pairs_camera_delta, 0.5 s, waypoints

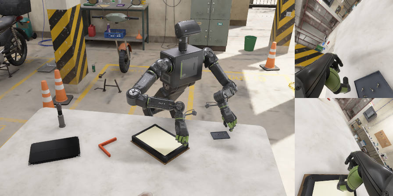R 204 277 1725, -17 92 36, 27 39 -88, 22, tips 17 21 106, 17 74 108, 6 43 74, -10 40 66, -21 39 59. L 527 204 1857, 23 87 44, -24 -39 89, 22, tips 16 -21 107, 17 -73 108, 6 -44 74, -10 -40 66, -21 -39 60. Base. Camera 1147, -1 -88 -47

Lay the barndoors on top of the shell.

R: position x=-2 y=+1 z=+0 rotation rx=+0.1 ry=+0.1 rz=-0.1 grip=-1 thumb thumb_x=+0 thumb_y=+1 thumb_z=+0 index index_x=+0 index_y=+0 index_z=+0 middle middle_x=+0 middle_y=+0 middle_z=+0 ring ring_x=+0 ring_y=+0 ring_z=+0 little little_x=+0 little_y=+0 little_z=+0 | L: position x=-2 y=+0 z=-1 rotation rx=+0.1 ry=+0.1 rz=-0.2 grip=+1 thumb thumb_x=+0 thumb_y=+0 thumb_z=+0 index index_x=+0 index_y=+1 index_z=+0 middle middle_x=+0 middle_y=+0 middle_z=+0 ring ring_x=+0 ring_y=-1 ring_z=-1 little little_x=+0 little_y=+0 little_z=-1 | base forward=-6 left=-71 turn_left=-5.4
